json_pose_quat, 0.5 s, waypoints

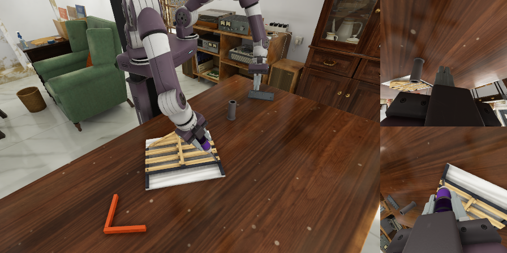R 489 -393 925, 21 38 -90, -26 -87 -42, 35. L 513 137 891, 17 -44 -88, 98 12 13, 2. Base. Camera 753 -846 1423, -44 64 -63, 84 53 -5
{"right": {"position": [0.489, -0.393, 0.925], "rotation": [0.208, -0.963, 0.151, -0.079], "gripper": 0.035}, "left": {"position": [0.513, 0.137, 0.891], "rotation": [0.218, 0.654, 0.716, -0.109], "gripper": 0.002}, "base": [0.000, 0.000, 0.000]}

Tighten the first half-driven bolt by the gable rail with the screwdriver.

{"right": {"position": [0.494, -0.356, 0.984], "rotation": [0.219, -0.963, 0.135, -0.083], "gripper": 0.000}, "left": {"position": [0.465, 0.055, 0.908], "rotation": [0.295, 0.659, 0.652, -0.232], "gripper": 0.000}}
